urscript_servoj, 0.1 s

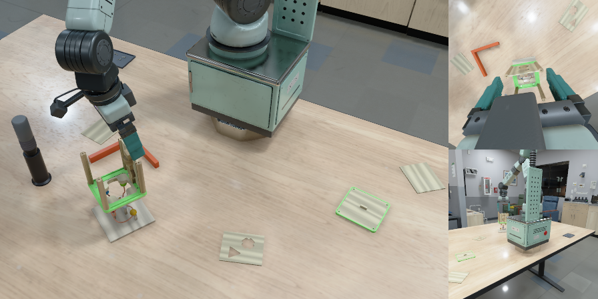R joints 36 37 37 108 -20 53 -141, 420 -70 232, -16 10 -98, 47 88 1, 94. Camera 950 440 893, -63 -34 -70, -48 88 1
servoj([0.6214, 0.6391, 0.6476, 1.8875, -0.3477, 0.9265, -2.4583])
rq_move(0)

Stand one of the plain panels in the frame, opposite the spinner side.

servoj([0.6292, 0.6242, 0.6577, 1.8807, -0.3358, 0.9485, -2.4653])
